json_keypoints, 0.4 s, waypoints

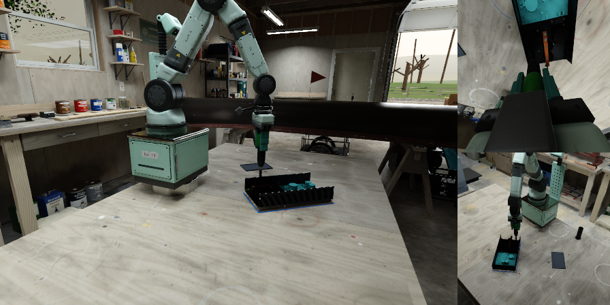R 347 81 197, 0 0 -100, 63 -77 0, 37. Camera 613 -800 418, -40 88 -26, 91 42 1
{"arm": {"points": [346.6, 81.4, 317.3, 328.9, 102.8, 197.1, 364.7, 59.0, 197.4]}}

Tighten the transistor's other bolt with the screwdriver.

{"arm": {"points": [346.7, 81.0, 314.3, 340.2, 89.0, 194.2, 353.4, 72.8, 194.3]}}
